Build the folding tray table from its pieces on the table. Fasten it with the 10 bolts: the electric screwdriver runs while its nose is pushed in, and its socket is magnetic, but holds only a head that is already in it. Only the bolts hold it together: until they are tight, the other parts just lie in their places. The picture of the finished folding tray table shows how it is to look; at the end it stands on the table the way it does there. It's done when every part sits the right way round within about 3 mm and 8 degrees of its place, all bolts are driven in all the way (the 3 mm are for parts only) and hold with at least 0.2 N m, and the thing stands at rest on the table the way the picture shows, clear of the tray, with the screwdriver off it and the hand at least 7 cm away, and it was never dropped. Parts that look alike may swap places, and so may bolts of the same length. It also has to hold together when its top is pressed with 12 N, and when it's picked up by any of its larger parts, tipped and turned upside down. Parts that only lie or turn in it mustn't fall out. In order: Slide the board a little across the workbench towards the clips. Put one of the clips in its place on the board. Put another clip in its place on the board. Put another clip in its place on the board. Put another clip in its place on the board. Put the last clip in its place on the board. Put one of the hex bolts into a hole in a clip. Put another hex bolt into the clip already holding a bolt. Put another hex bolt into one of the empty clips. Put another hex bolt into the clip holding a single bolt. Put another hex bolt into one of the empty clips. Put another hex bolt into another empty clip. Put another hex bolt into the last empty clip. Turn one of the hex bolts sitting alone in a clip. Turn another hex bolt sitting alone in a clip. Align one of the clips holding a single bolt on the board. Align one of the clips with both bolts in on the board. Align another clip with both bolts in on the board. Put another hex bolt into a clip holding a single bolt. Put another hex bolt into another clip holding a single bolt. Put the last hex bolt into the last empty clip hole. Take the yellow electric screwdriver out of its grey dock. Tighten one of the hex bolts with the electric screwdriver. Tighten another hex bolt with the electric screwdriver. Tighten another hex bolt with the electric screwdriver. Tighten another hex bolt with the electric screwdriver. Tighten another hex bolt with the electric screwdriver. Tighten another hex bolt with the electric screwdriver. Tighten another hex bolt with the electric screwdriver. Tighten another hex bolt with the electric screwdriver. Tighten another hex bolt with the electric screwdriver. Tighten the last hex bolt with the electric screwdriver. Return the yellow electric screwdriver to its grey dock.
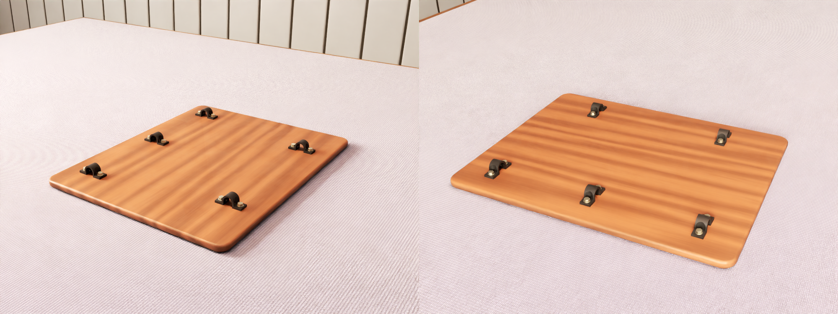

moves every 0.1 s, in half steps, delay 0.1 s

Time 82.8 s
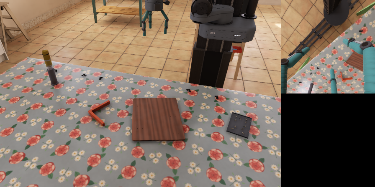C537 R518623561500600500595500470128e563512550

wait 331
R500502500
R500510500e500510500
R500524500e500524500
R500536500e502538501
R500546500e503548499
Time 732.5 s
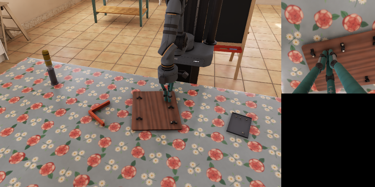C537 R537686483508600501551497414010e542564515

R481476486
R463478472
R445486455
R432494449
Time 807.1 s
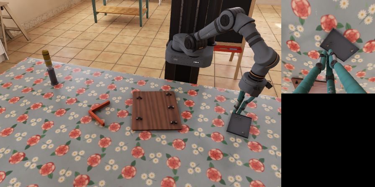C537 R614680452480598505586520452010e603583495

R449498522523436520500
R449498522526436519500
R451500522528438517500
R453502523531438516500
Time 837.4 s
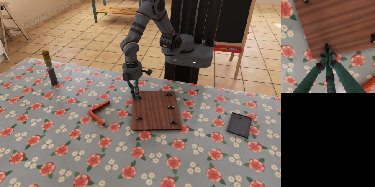C537 R492686489507600501551497414010e516572520

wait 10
R500504500
R500506500
R500506500
hold
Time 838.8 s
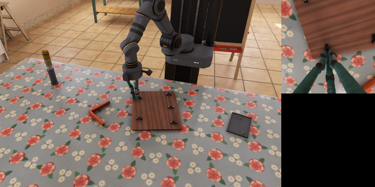C537 R492687489507600501551497414010e515572520

hold
hold
hold
hold
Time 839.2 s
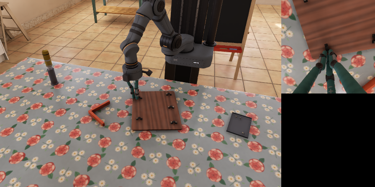C537 R492687489507600501551497414010e515572520

hold
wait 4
R500500500500500500508
hold
hold
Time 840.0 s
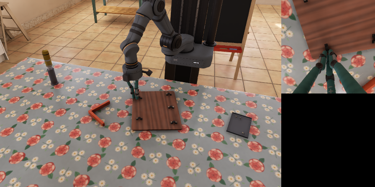C537 R492687489507600501551497414018e515572520

hold
hold
hold
hold
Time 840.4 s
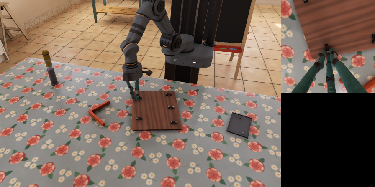C537 R492687489507600501551497414018e515572520

hold
hold
hold
hold
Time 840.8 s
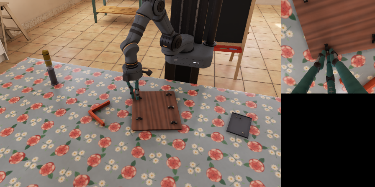C537 R492687489507600501551497414018e515572520

hold
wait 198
R500494500
R500482500
R511474504
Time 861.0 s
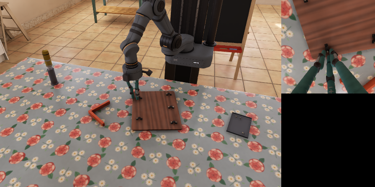C537 R492686489507600501551497414018e516572520

R534474506
R558482510
R574496513
R586504514500500500500
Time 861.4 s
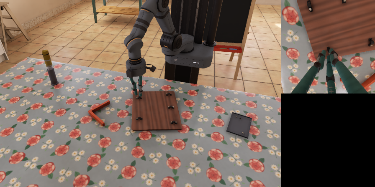C537 R501681491507600501551497414018e525567524

R594508515
R594506515
R588506515e557492514
R577506514500500500500
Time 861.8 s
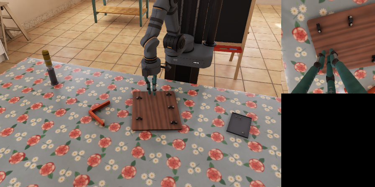C537 R520683494506600500551497414018e537564526

R563504512
R548500509
R532500506
R518500502
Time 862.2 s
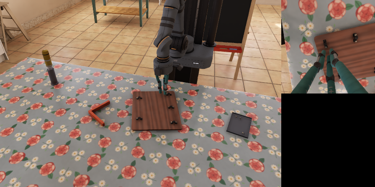C537 R533684497506600500551497414018e545563528

hold
hold
hold
hold
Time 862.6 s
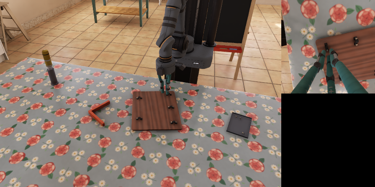C537 R534684497506600500551497414018e545563528

hold
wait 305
R500502500
R499510502
R501520503
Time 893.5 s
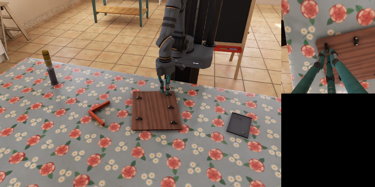C537 R534684497507600500551497414018e545563527

R501522503e500506479
R499512502
hold
R500500500
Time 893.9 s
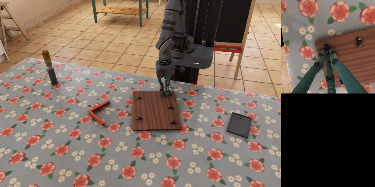C537 R534687497507600500551497414018e544564525

hold
hold
hold
hold
hold
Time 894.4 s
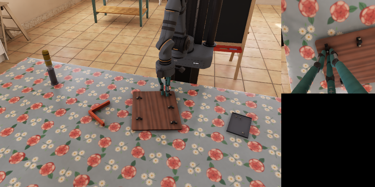C537 R534687497507600500551497414018e544564524

hold
hold
hold
hold
R500500500500500500490
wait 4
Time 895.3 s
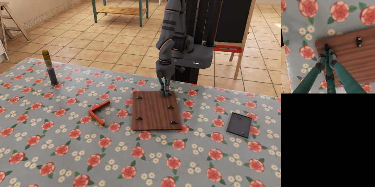C537 R534687497507600500551497414010e544564524

hold
hold
hold
hold
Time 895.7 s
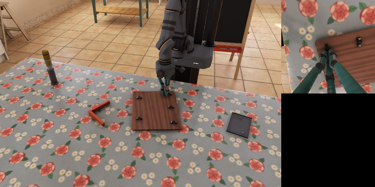C537 R534687497507600500551497414010e544564524

hold
hold
hold
hold
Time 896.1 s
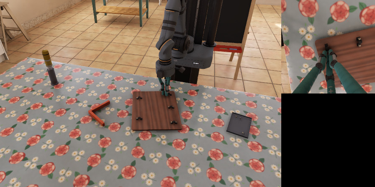C537 R534687497507600500551497414010e544564524

hold
hold
hold
hold
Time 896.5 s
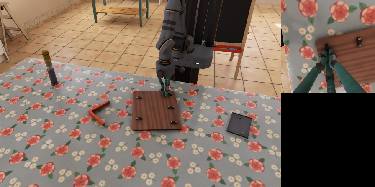C537 R534687497507600500551497414010e544564524

hold
hold
hold
hold
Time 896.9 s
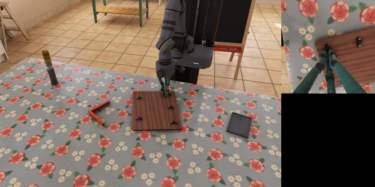C537 R534687497507600500551497414010e544564524

R499500502
R497500501503500499500
R496498501
hold
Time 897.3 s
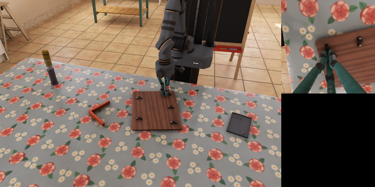C537 R534687497507600501551498414010e544564524

hold
hold
hold
hold
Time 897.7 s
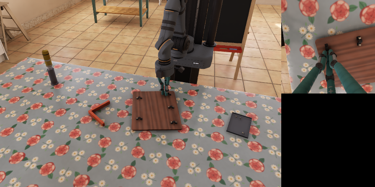C537 R534687497507600501551498414010e544564524

hold
hold
hold
hold
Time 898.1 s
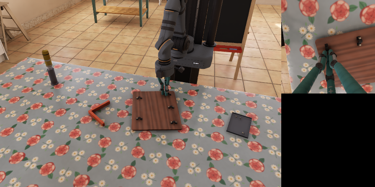C537 R534687497507600501551498414010e544564524

hold
hold
hold
R500500500500500500508
hold
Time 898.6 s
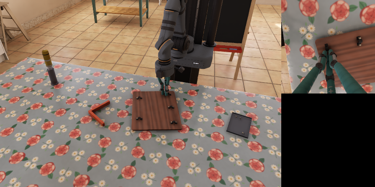C537 R534687497507600501551498414014e544564524

hold
hold
hold
hold
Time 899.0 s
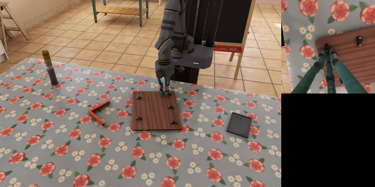C537 R534687497507600501551498414018e544564524

hold
hold
hold
hold
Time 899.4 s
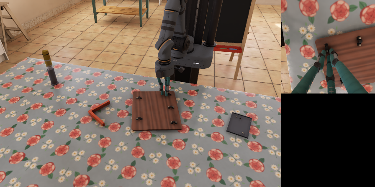C537 R534687497507600501551498414018e544564524

hold
hold
hold
hold
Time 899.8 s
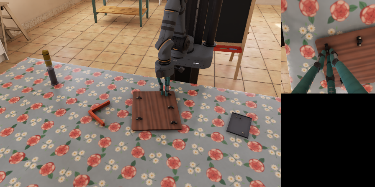C537 R534687497507600501551498414018e544564524

hold
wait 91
R500490500
R496478501
R473476498
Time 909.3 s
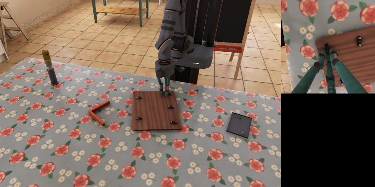C537 R533685497507600501551498414018e545563526

R444482493
R416490486
R401496481
R395502480
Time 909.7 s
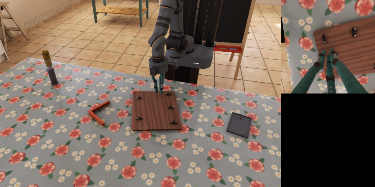C537 R517682495507600502551498414018e535565526

R397506480497500501500
R407506483
R423504486
R445502489
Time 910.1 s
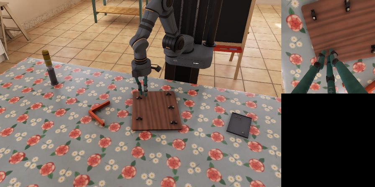C537 R499683491508600501551497414018e521570522

R464502493
R480500496
hold
hold
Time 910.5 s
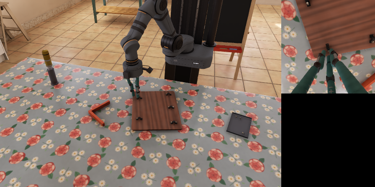C537 R492683490507600501551497414018e518571521

hold
hold
hold
hold
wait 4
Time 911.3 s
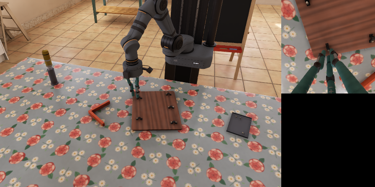C537 R492683490507600501551497414018e519571521

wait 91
R500502500
R498512499
R497524497499500497500
R497524497
R496512499
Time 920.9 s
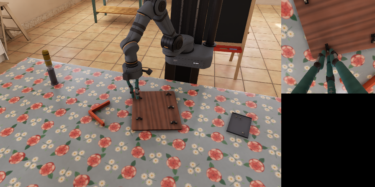C537 R492687489508600500551496414018e516573520

hold
R500500500
hold
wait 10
R502500501497500501500
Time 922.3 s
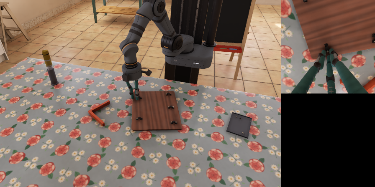C537 R492688489508600500551496414018e516573520

hold
hold
hold
hold
hold
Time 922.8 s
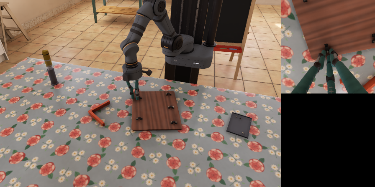C537 R492688489507600499551495414018e516573520

hold
hold
hold
hold
R500500500500500500490
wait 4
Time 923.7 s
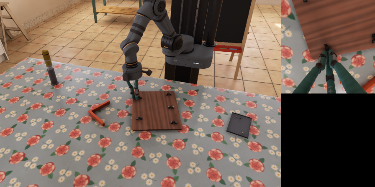C537 R492687489507600499551495414010e516573520

R500500500500500500497
hold
hold
hold
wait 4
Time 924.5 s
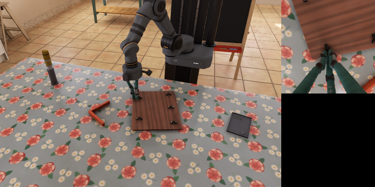C537 R492688489507600499551495414009e516573520

hold
hold
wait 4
R497498501503500499500
hold
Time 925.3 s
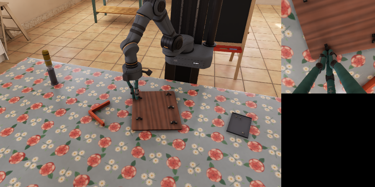C537 R492687490508600500551496414009e516573520

hold
hold
hold
hold
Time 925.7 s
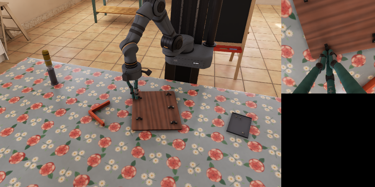C537 R492687490508600500551496414009e516573520

hold
hold
hold
hold
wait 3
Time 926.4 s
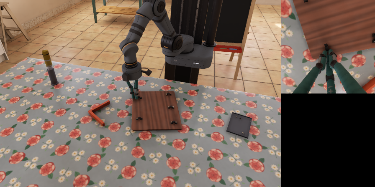C537 R492687490508600500551496414009e516573520

hold
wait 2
R500500500503500499500
hold
hold
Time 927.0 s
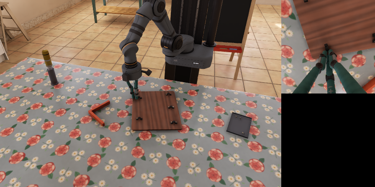C537 R492687490508600501551497414009e516574519

hold
hold
hold
hold
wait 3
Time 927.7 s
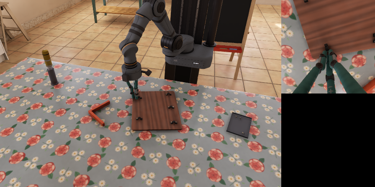C537 R491687490508600501551497414009e516574519

hold
R500500500500500500509
hold
hold
hold
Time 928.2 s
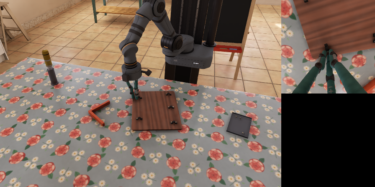C537 R491687490508600501551497414019e516574519

hold
hold
hold
hold
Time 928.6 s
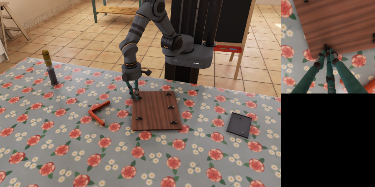C537 R491687490508600501551497414019e516574519

hold
hold
hold
hold
